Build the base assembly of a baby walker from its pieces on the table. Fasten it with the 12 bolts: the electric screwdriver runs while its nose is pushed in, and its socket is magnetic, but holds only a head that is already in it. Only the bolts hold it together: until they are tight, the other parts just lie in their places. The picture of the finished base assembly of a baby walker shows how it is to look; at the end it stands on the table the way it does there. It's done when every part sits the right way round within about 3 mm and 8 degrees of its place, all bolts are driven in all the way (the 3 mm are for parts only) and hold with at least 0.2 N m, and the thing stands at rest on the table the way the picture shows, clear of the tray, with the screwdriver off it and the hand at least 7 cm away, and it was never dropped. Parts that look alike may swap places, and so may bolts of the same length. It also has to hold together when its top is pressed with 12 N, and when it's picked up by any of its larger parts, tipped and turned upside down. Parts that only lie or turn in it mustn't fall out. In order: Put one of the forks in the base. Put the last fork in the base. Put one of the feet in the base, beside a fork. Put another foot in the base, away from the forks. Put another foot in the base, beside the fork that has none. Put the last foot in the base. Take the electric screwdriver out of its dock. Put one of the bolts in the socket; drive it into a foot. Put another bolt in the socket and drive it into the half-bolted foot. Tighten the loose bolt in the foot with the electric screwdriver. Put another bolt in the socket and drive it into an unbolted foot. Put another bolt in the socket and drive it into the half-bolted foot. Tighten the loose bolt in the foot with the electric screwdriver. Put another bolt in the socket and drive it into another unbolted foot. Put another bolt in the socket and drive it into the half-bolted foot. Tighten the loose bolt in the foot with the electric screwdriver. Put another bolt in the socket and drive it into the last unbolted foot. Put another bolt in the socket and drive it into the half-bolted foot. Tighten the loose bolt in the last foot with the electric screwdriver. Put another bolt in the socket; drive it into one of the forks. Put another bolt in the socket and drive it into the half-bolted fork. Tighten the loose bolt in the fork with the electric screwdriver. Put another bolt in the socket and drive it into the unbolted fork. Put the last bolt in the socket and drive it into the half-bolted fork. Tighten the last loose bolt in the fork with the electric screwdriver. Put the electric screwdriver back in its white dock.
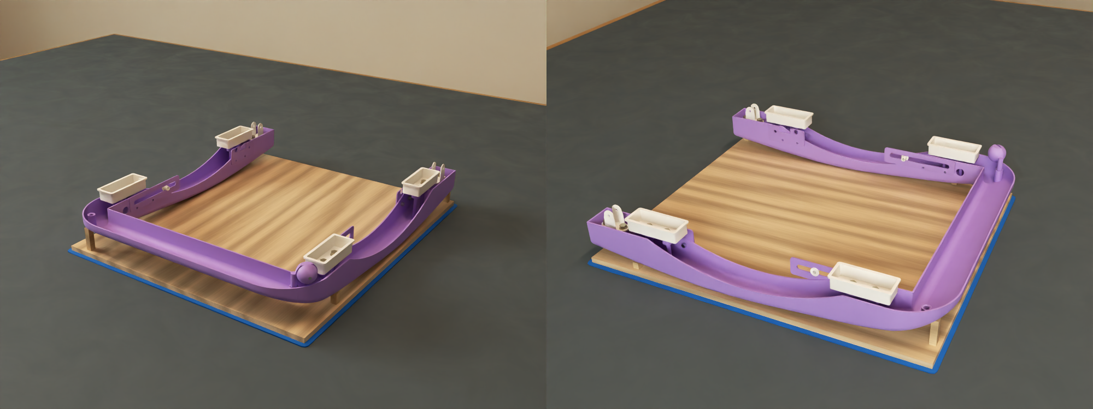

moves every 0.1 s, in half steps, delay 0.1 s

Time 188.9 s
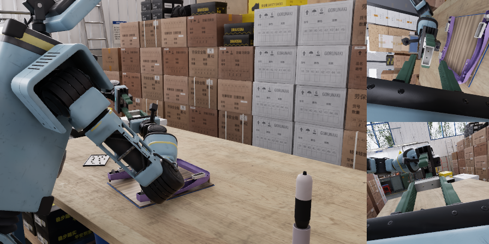C513 R447567598454474585588500547047e480593476 L444565604546526415488597523046e343550635

hold
L499500498
hold
hold
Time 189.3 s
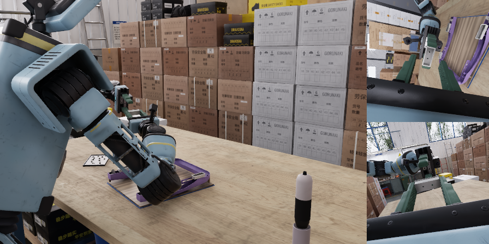C513 R447567598455474585588501547047e480593476 L444565604546526415487597522046e343550635

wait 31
L500500500500500500496
L504504494
L511508483500500500496e510522494
L515510477500500500496
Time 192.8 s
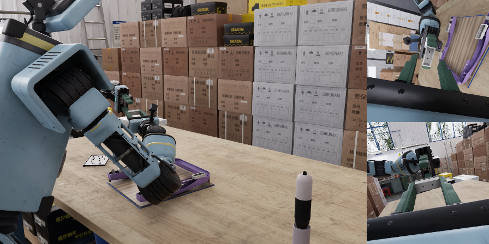C513 R447567598455474585588500547047e480593476 L444566603546526415487597523041e344552635

L515508477
R500498500 L512506480500500500496
L510506481
L506502487
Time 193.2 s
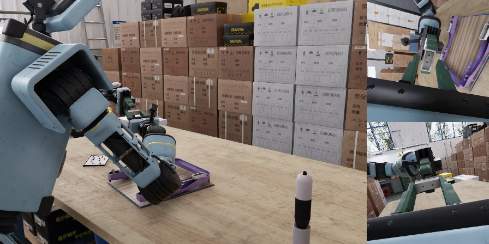C513 R447567598455474585588500547047e480593476 L447567598546526415487597523034e346554634

hold
L500500500
L500502500500500500496
hold
